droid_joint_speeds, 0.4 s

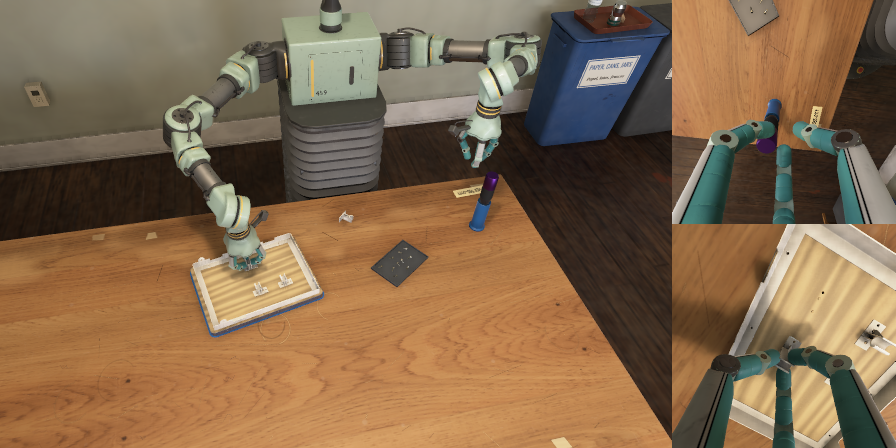R joints 91 43 -107 73 -107 97 166, 544 -328 57, -16 5 -99, 97 22 -15, 12, tips 0 -13 144, 12 7 144, -12 7 144. L joints 112 56 -96 103 -118 123 -137, 466 320 261, 0 0 -100, -78 -62 0, 24, tips 0 20 147, 18 -10 146, -17 -10 146. Torso joints 301. Base. Camera 1466 -283 1165, -67 15 -73, 20 98 2

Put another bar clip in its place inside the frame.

[-0.03, -0.18, -0.10, -0.27, 0.02, 0.14, -0.19, 1.00, 0.000, 0.000, 0.000, 0.000, 0.000, 0.000, 0.000, 0.000, 0.000, 0.00, 0.00, 0.00, 0.00, 0.00, 0.00, 0.00, 0.83, 0.000, 0.000, 0.000, 0.000, 0.000, 0.000, 0.000, 0.000, 0.000, 0.000, 0.000, 0.000, 0.000]
